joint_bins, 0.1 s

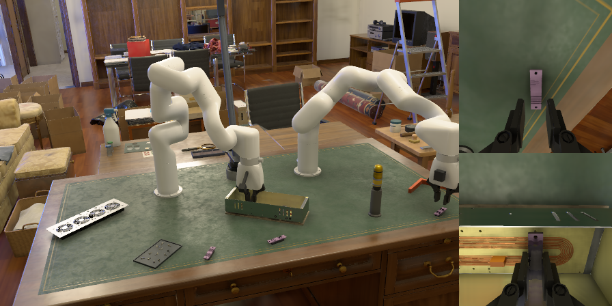R joints 26 7 21 141 -6 32 87, 335 -28 56, 1 -1 -100, -57 -82 0, 15. L joints -50 41 26 89 -20 55 99, 595 640 73, 0 0 -100, 89 45 0, 26. Camera 1867 -446 856, -91 20 -36, 23 97 -5

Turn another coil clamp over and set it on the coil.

128 130 128 128 127 126 129 0 128 128 128 128 128 128 128 73
